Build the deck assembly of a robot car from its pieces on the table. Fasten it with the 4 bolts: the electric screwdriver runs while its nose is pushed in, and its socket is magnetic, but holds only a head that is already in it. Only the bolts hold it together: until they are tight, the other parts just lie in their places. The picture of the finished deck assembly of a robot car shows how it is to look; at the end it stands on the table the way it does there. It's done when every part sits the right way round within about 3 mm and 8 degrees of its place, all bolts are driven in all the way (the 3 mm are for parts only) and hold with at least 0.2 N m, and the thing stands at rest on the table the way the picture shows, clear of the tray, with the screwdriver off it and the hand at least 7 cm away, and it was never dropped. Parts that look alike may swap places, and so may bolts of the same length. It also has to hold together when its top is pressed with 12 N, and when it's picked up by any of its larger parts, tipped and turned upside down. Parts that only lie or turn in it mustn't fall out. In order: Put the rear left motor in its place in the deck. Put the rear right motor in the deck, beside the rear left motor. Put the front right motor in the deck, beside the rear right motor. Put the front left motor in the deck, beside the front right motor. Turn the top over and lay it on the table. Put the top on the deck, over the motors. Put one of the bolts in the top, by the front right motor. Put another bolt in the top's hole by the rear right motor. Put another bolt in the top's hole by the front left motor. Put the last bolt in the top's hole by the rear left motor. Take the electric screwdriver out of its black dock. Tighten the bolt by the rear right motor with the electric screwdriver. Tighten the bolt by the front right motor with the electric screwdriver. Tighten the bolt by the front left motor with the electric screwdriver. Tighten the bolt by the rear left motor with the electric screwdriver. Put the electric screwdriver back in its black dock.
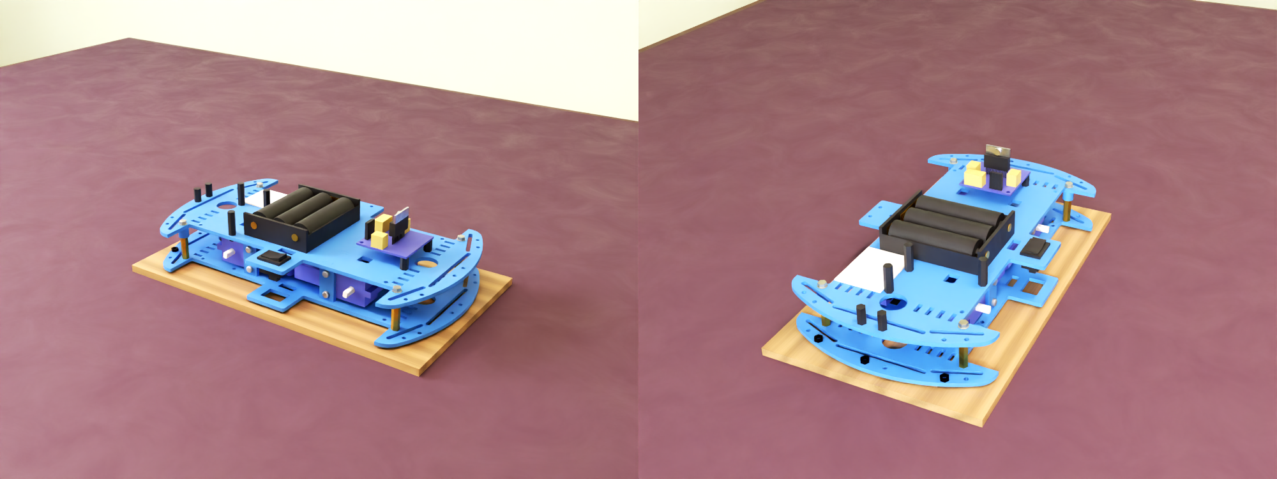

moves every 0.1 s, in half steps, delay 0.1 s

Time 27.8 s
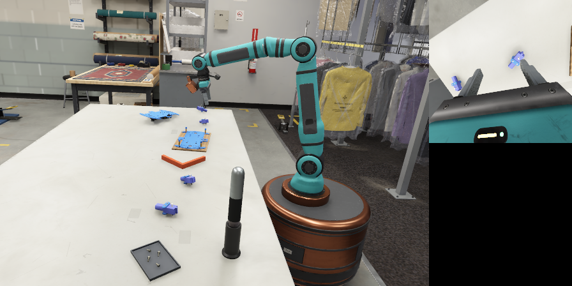C520 R497600705522597510485514402082

R499484494519544492500
R500486492521544492500
R500490494523544492500
R500490494523544493500
R499490494523542493500
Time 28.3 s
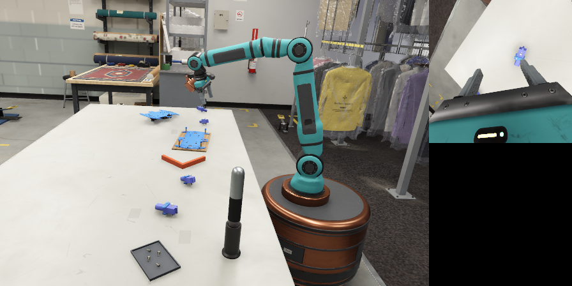C520 R496597704532594514457528414082

R498490492524542493500
R497492492524542493500
R500494493525542493500
R499496493527540495500
R499496493527540496500
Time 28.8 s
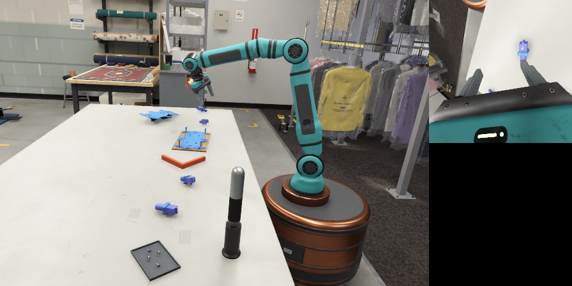C520 R495596703541589519436543436082

R498496493528540495500
R498498493528540496500
R499500494529540495500
R499500493531538497500
R499500493532538497500
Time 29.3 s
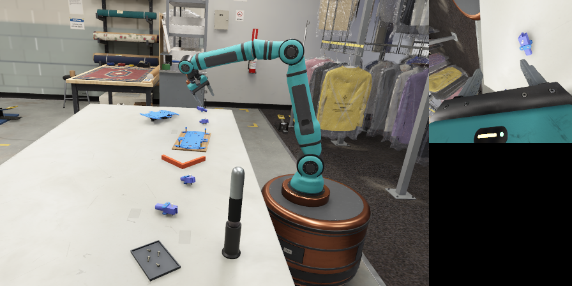C520 R495596702549584523423554466082

R498502493533536497500
R498504493532536498500
R497506493533536498500
R499506492534536499500
R498508492534536498500
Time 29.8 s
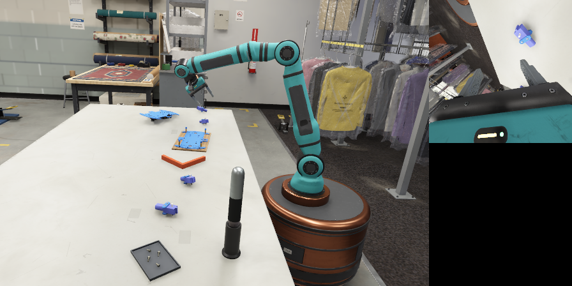C520 R494597701557578527420560499082

R499510492534534499500
R499512494536534498500
R499516494537532499500
R497518492538532500500
R499522492537532499500
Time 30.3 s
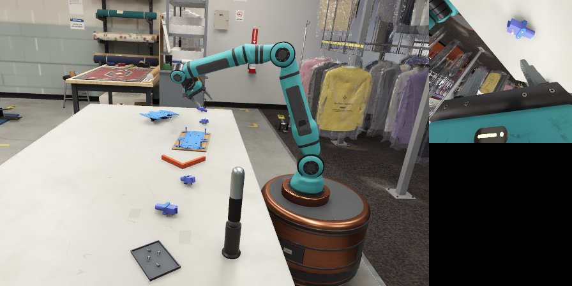C520 R493600700565570530424556533082

R498526492538530500500
R499532494538530500500
R499540496540530501500
R499550496538528502500
R500560494534524501500
